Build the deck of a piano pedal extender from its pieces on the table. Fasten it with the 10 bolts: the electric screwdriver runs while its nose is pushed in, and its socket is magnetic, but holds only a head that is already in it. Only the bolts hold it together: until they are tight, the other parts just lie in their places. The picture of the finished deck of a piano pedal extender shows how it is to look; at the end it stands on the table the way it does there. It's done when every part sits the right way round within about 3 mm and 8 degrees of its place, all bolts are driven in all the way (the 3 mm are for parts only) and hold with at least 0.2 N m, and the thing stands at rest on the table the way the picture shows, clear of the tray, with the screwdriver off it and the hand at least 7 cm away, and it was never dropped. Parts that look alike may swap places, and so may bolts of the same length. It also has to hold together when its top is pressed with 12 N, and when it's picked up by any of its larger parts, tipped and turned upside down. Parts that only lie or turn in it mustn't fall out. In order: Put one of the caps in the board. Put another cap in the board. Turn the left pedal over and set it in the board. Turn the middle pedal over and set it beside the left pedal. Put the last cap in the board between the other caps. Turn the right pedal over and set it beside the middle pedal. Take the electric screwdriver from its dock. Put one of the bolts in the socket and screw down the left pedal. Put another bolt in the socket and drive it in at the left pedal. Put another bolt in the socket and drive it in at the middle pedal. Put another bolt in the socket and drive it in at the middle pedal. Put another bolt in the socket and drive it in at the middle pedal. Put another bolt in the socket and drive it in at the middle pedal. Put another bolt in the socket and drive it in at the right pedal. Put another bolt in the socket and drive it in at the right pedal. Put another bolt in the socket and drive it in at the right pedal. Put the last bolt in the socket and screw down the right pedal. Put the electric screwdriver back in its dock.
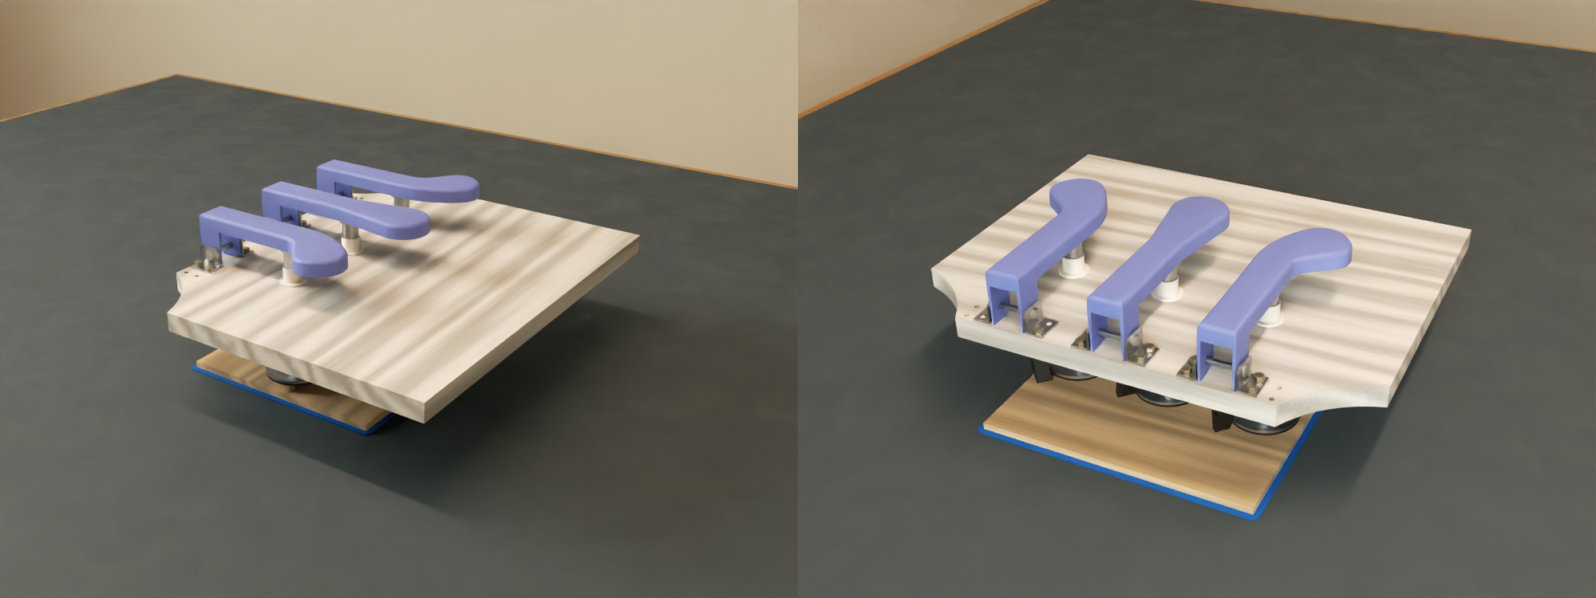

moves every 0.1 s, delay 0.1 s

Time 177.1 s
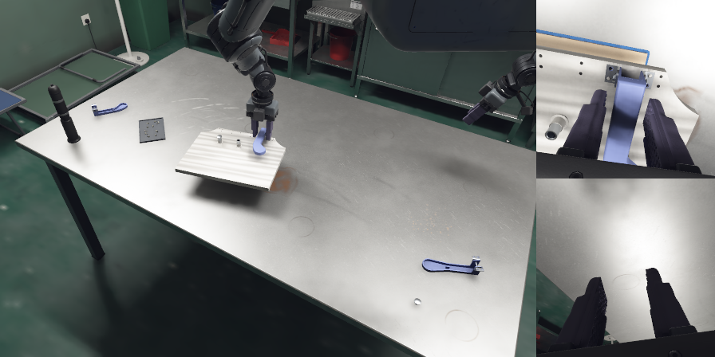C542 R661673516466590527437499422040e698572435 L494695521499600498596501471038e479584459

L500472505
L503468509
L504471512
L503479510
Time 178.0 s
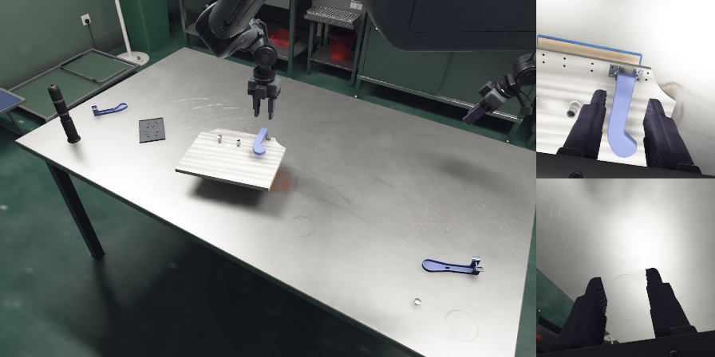C542 R661673516466590527437499422040e698572435 L495679526499600499596501471038e474581459

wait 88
R500500499500500500530
R495503489500499497500
R488506475499497493500
R482509464498496491500
R481509459498495489500
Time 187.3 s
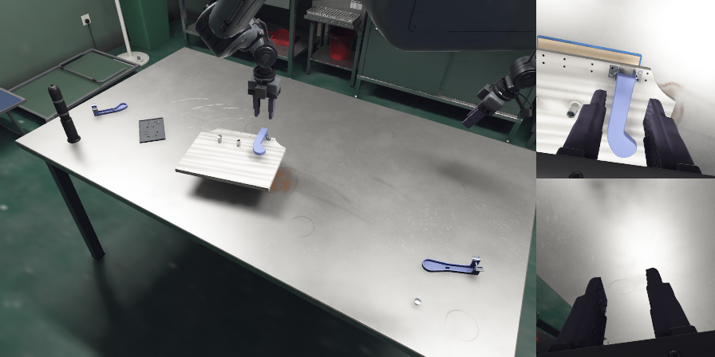C542 R657675509471593525440503420041e699572430 L495679525499600498596501471038e475581459

R481509457498495489500
R481509457498495489500
R481510456498494489500
R480511456497494489500
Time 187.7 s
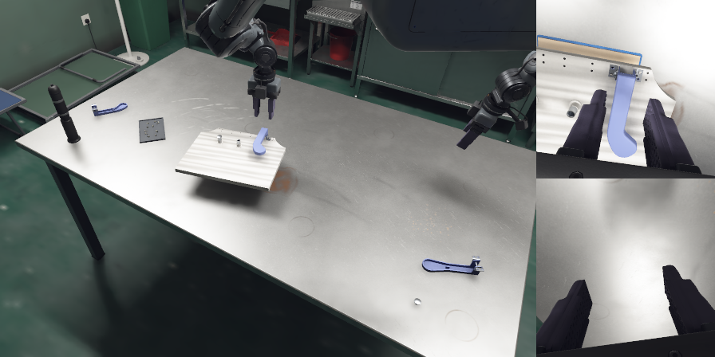C542 R649678492484596521446509416070e700572426 L495679526499600498596501471038e475581459

R480511456496495489500
R480509457497495489500
R481509456497494489500
R482510456496494489500
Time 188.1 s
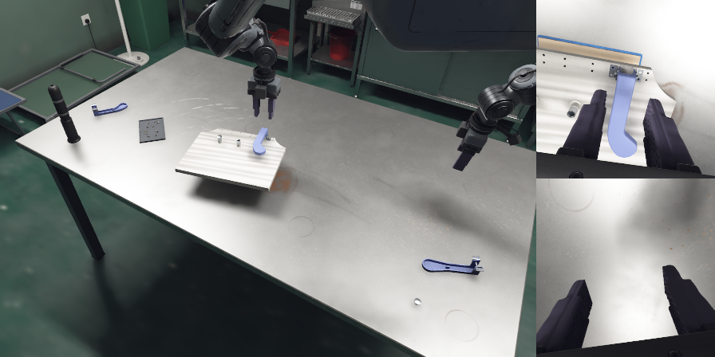C542 R639683471501599515456514411070e696577420 L495679526499600498596501471038e475581459

R481510456495495489500
R480509456495495489500
R480509456495495490500
R481509456495494490500
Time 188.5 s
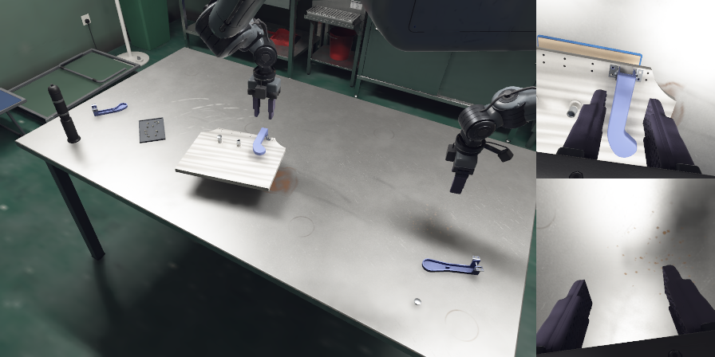C542 R631687454514599509465514407070e691583418 L495679526499600498596501471038e475581459

R481509457495494490500
R481509456495495490500
R480508456494495490500
R480508456494495490500
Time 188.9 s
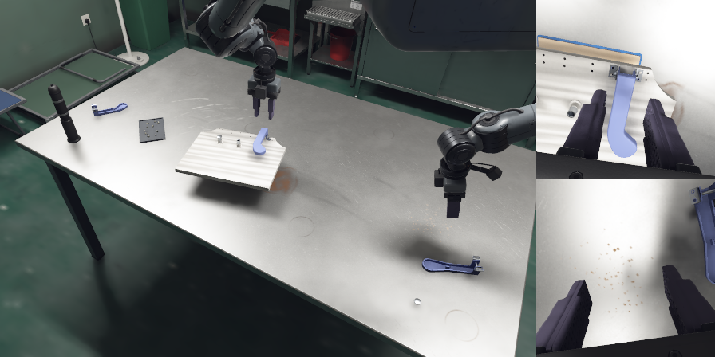C542 R623692434528596503475511404070e682590418 L495679526499600498596501471038e475581459

R480508456494495490500
R481508457493495490500
R489517462494496491500
R499527470495497494500
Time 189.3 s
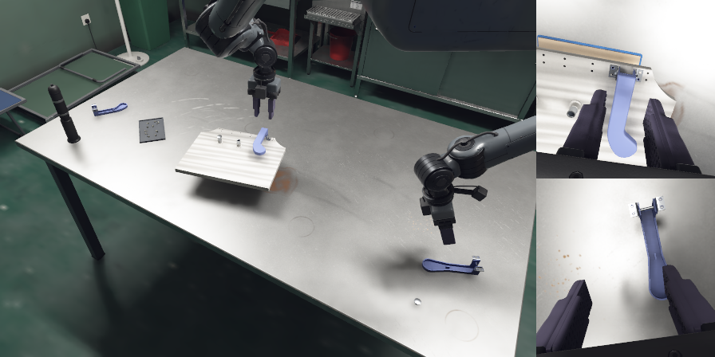C542 R614696415543590497484505401070e667598415 L495679526499600498596501471038e475581459

R508530482497498497500
R512527492
R509517499
hold
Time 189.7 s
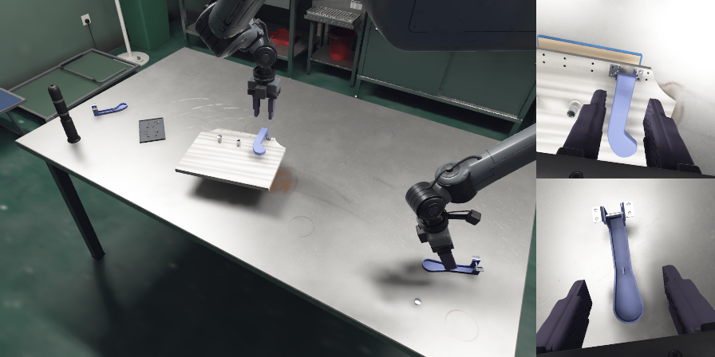C542 R616708406549587495487501401070e658601414 L495679525499600498596501471038e475581459

hold
hold
R501500500
hold
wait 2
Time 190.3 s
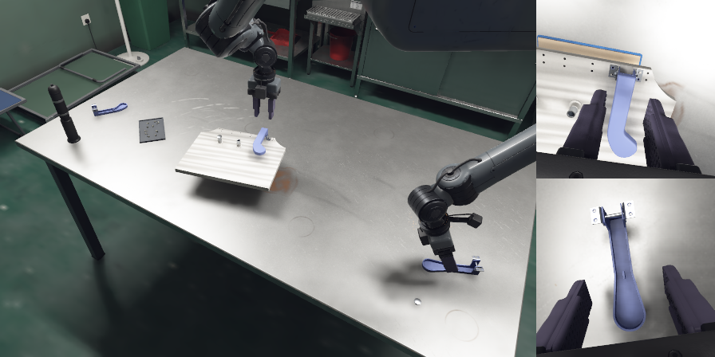C542 R617709406548587495487501401070e658601414 L495679526499600498596501471038e474581459

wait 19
R501502500500500499467
R507510501500501499500
R512518502
R513519502500501501500
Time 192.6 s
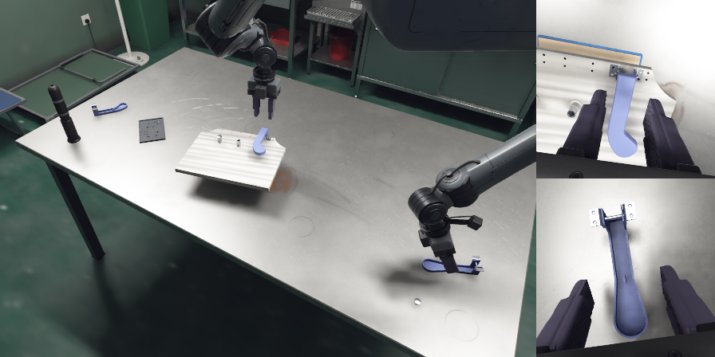C542 R620714406549587494486501401051e657602414 L495679526499600498596501471038e474581459

R511516500
R510513499
R508511499500500500500
R505507499
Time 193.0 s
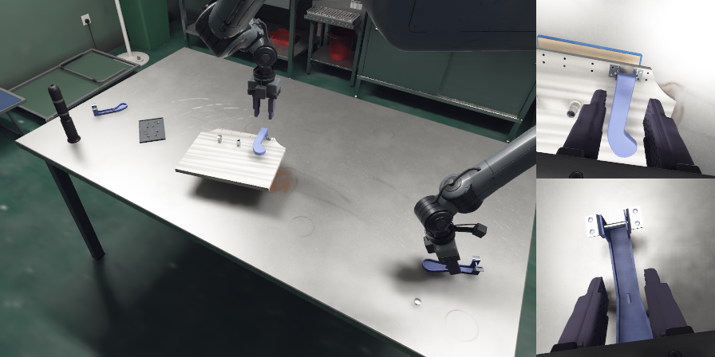C542 R624720406548587494486501401037e655602415 L495679526499600498596501471038e474581459

R501504500
R499502500
R499501500
R500501499
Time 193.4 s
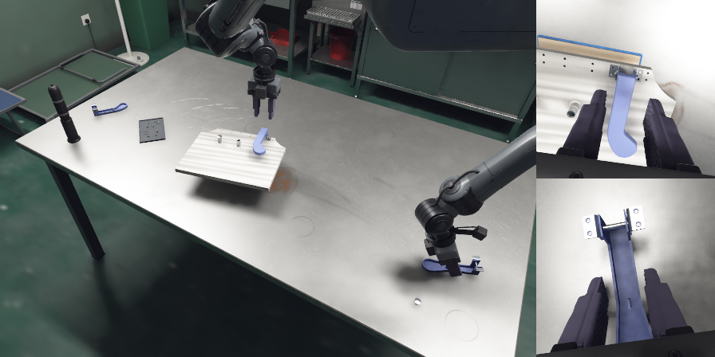C542 R624721406548587494486501401037e654602415 L495679526499600498596501471038e474581459

hold
R500501500
hold
hold
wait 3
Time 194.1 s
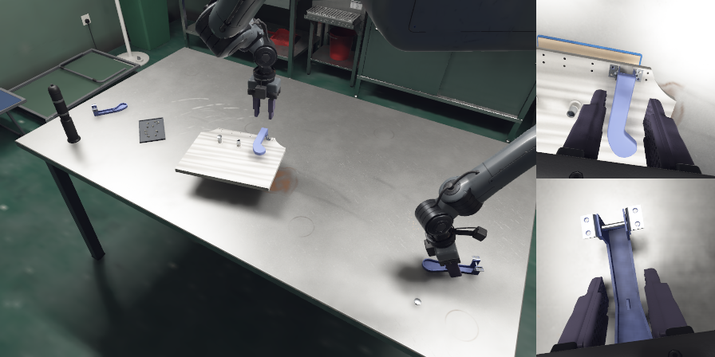C542 R624721406548587494486501401037e654603415 L495679526499600498596501471038e474581459

hold
hold
R500500500500500500463
hold
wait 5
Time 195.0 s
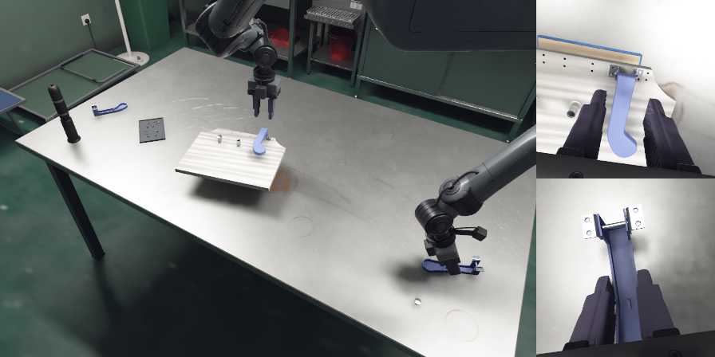C542 R624721406548587494486501401024e654603415 L495679526499600498596501471038e474581459

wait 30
R500499500
R500488500
R500473500
R498462503500499502500
R493459508499498506500
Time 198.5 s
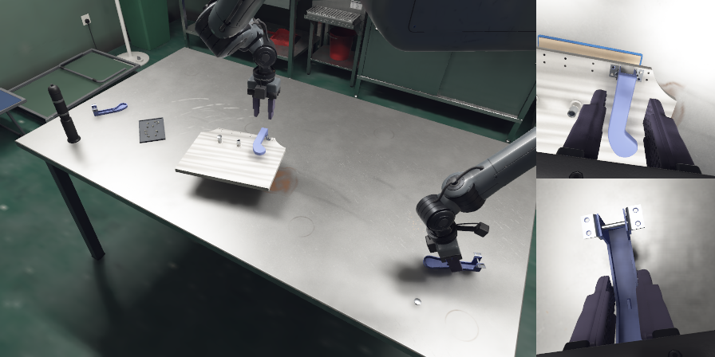C542 R624714406548588494486501401024e663600414 L495679526499600498596501471038e474581459

R484465519498494514500
R474476529498490524500e533484520
R466483536498488529500
R463486538499487531500
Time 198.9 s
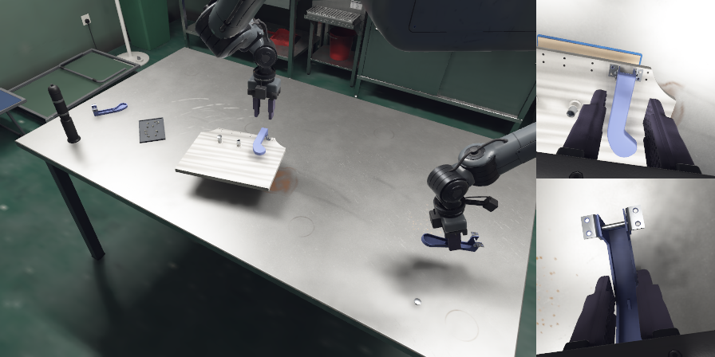C542 R616700416523597496497496400024e677593421 L495679525499600498596501471038e474581459

R461486538501486532500
R463486538503486532500 L500500499500500500522
R463485538505486532500 L506499491502494494500
R463484538506487533500 L515496480504485486500
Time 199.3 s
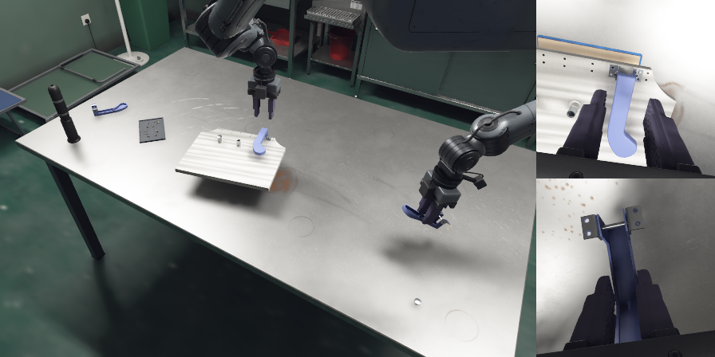C542 R601694430483599498516501401024e684587430 L495679525499600499596501471038e474581459

R462484537508488533500 L521495468504478479500
R463483538510488532500 L526493463504474474500
R464481538512489531500 L528491461502474471500
R465481539513491531500 L528489461500474469500e490511435
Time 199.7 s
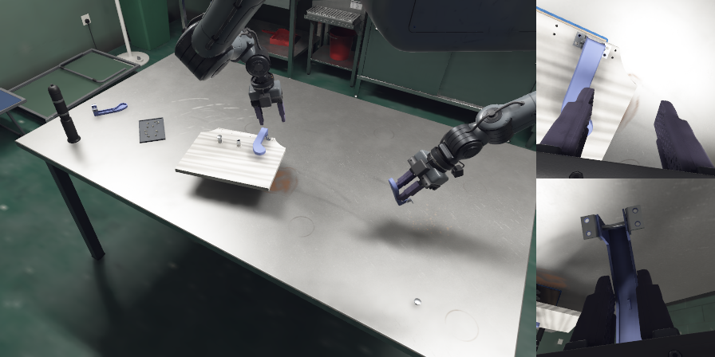C542 R584685448435576501530527409024e685584437 L505676511531595510595469505060e463588432

R466481540514492532500 L528488461497475468500
R466480539515493532500 L528489460495477467500
R466479539516495531500 L527488461493479466500
R467479539516497530500 L527488461491481466500
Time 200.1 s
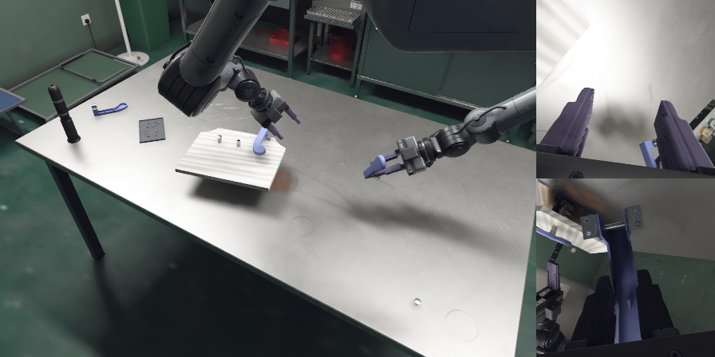C542 R570677464407537504520559421024e674591441 L517672493566572523562431537060e463591407

R473481533514499526500 L529489463489484466500e521508466
R479484526512500522500 L532491466488486467500
R489490516508500514500 L538498480491491475500
R495496506 L541506497495496486500
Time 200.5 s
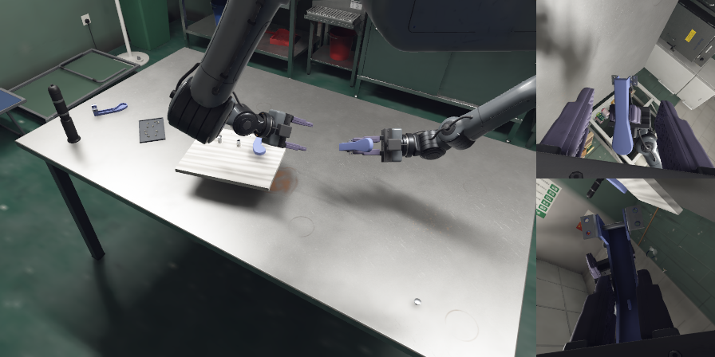C542 R560669477400500506496576435024e656597444 L530669477586539531514421560060e473595397

L539509508498498493500
L531509508
L517506505
hold
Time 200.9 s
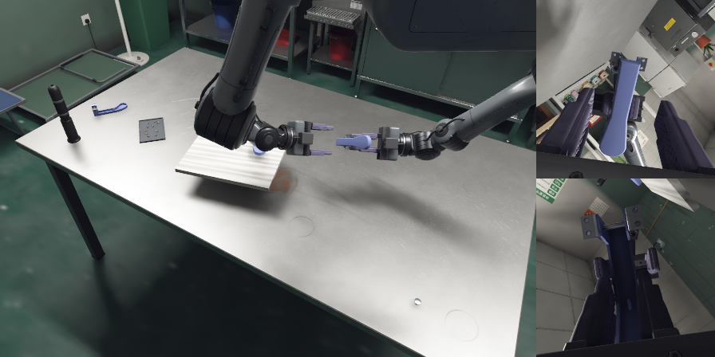C542 R560669478400498506495577436024e656597444 L545673479589532533505422562060e481599401

L500501500
hold
hold
hold
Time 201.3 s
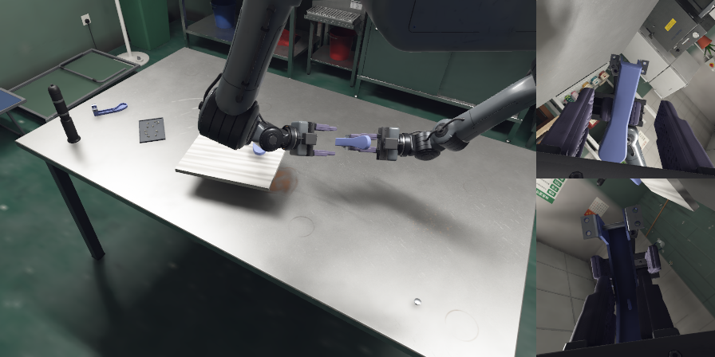C542 R560669478400498506495577436024e656597444 L546673480589532533505422562060e481599401

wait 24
L501500501500500500477
L507503503500501500500
L516506506
L518506507501501500500
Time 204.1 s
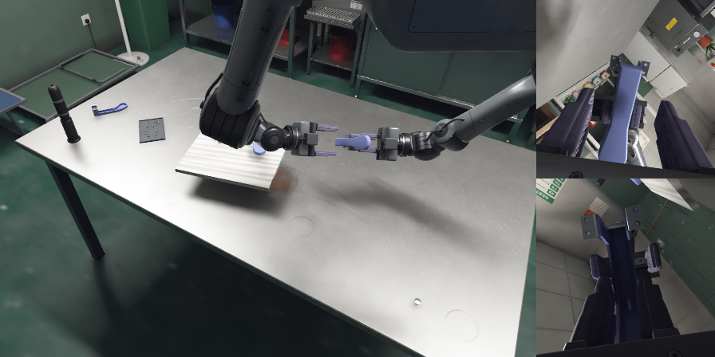C542 R560669477400498506495577436024e656597444 L548674480589532532506422562060e481600402

L515505506
L512505505
L512504504
L508503503
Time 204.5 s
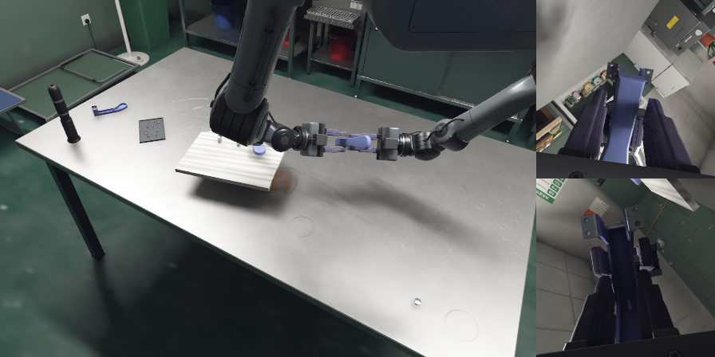C542 R560669478400498506495577436024e656597444 L555676483589532531506421561037e486602407

hold
hold
hold
hold
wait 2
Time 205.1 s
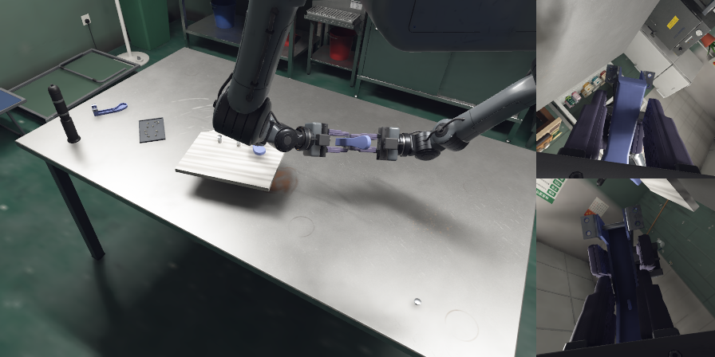C542 R560669478400498506495577436024e656597444 L556677483589532532506421561037e486602408

L500500500500500500463
hold
hold
hold
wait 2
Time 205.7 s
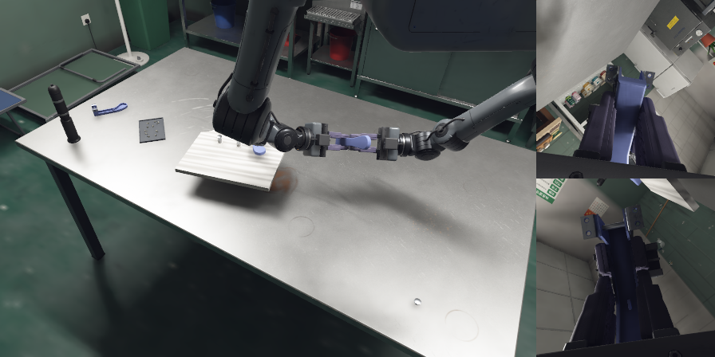C542 R560669477400498506495577436024e656597444 L556677483589532532506421561023e486602408

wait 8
R500500500500500500516
hold
hold
hold
hold
hold
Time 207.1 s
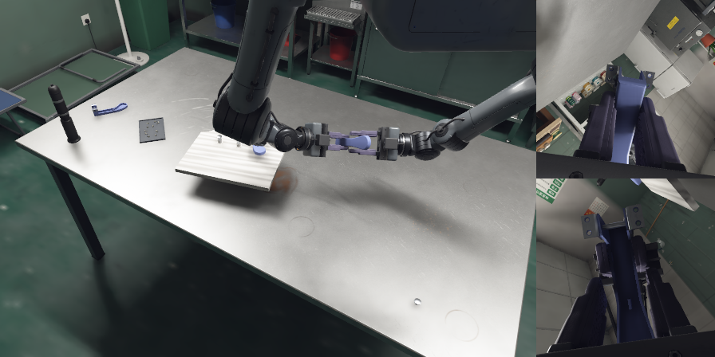C542 R560669477400498506495577436040e656597444 L556677483589532532507421561023e486602408

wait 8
R508500500
R521500499
R533501497
R539501497
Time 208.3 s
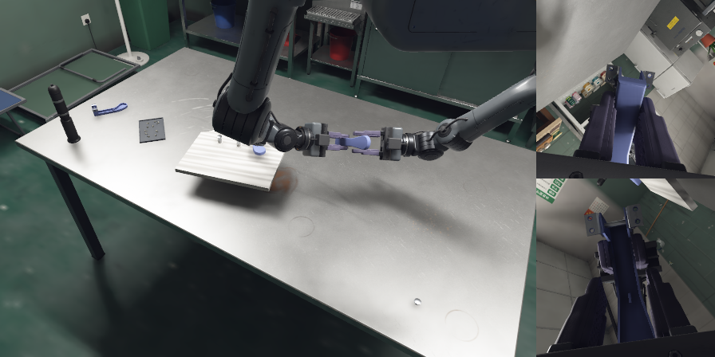C542 R566669477400498506495577436040e661596443 L556677483589532532507421561023e486602408

R536500498
R529500499
R518501499
hold
